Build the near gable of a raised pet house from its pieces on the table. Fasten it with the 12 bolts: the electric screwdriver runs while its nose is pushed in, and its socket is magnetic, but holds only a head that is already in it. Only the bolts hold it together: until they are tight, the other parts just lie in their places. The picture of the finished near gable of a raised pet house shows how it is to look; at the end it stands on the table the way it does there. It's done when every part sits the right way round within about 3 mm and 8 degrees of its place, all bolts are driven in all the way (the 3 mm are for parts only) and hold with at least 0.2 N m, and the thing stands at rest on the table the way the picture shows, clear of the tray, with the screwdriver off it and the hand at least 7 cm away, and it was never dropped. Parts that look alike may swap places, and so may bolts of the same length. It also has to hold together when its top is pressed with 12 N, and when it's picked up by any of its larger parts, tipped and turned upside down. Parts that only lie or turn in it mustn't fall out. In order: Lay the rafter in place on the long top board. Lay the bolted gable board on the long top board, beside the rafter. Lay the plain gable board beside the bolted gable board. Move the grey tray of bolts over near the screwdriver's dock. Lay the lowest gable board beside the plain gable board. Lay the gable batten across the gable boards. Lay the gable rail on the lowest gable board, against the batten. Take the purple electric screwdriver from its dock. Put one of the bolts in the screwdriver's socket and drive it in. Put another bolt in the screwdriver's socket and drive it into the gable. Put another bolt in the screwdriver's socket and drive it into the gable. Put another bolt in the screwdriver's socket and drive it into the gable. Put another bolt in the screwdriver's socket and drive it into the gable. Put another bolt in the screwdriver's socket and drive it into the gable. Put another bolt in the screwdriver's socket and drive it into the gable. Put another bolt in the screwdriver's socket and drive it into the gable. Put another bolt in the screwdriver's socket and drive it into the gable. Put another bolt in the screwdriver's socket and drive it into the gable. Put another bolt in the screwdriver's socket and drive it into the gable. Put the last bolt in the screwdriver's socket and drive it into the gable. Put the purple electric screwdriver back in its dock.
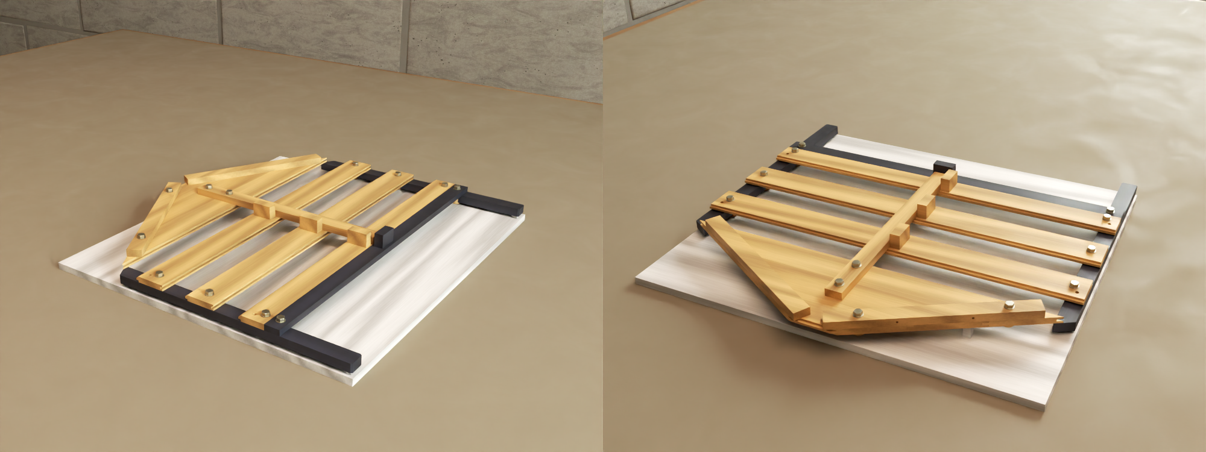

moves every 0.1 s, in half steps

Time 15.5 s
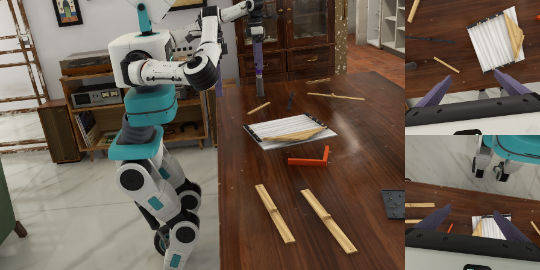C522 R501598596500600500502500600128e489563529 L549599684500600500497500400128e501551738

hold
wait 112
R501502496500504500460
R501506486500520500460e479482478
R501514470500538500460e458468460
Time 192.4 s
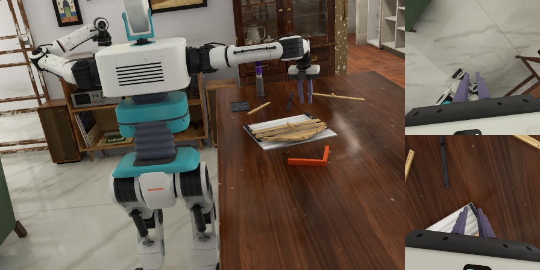C522 R602647677507599513588500453027e569567599 L377600705500600500561500579020e314559672

R580490431503514497500e491498464
R580488431503514497500
R578490432505514497500
R578494429503514497500
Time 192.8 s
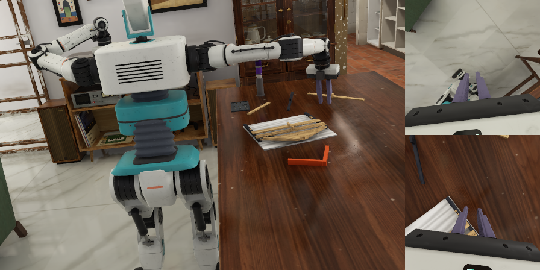C522 R620645662510598515583500444027e567566592 L377601705500600500561500579020e314557672

R578490429503514497500
R578490429504514495500e498508493
R579492428504514495500
R574496434503512497500
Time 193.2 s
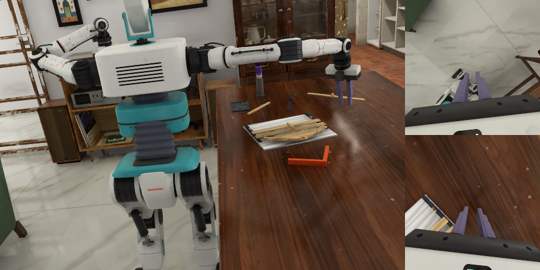C522 R637643646514598517577500436027e566568591 L377601705499600500561501579020e314559672

R563502445503510497500
R544514461501508496500
R524524481
R509524495
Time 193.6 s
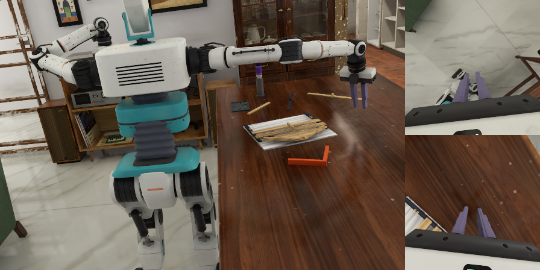C522 R647646637516597517573500432027e568569595 L377600705500600500561500579020e314559672

R503514500
R500504500500502500500
hold
hold
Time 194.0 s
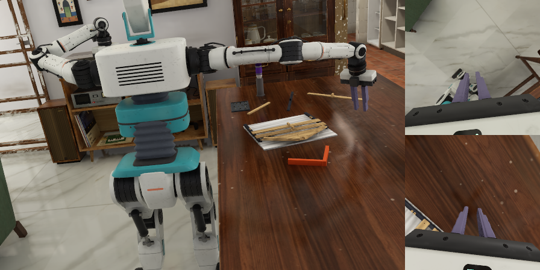C522 R647648637516597517572500431027e568569595 L377600705500600500561500579020e314559672

B501500500
B507500500
B516500499
R499500502 L502502504 B526500499
